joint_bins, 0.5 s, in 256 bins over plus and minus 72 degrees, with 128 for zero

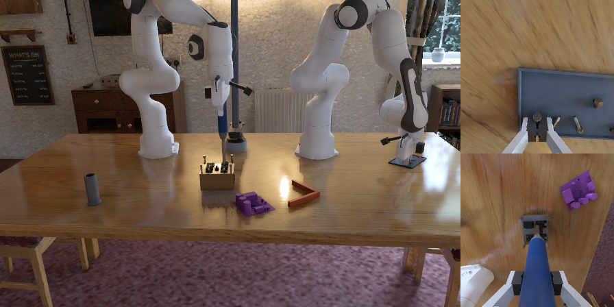R joints 18 -6 28 132 4 53 -47, 405 -3 284, -1 0 -100, 100 0 -1, 32. L joints -24 24 -30 153 65 13 -62, 193 700 20, 0 0 -100, -82 57 0, 3. Camera 1678 177 585, -93 -12 -34, -11 99 -4

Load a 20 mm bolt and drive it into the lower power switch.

128 128 128 128 128 128 128 0 136 121 118 132 114 130 139 0
